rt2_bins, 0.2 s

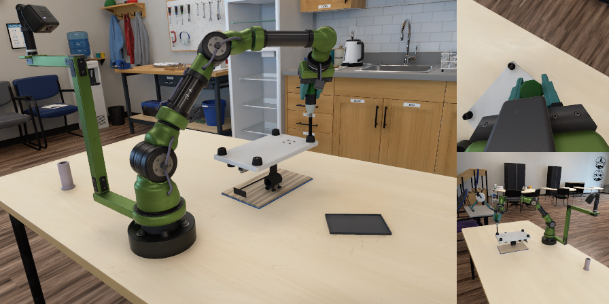R 552 -116 1053, 44 43 -78, 69 -72 0, 36. Camera -481 -666 1258, 71 63 -32, 65 -76 -6

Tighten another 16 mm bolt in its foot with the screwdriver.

0 128 128 125 128 128 128 184
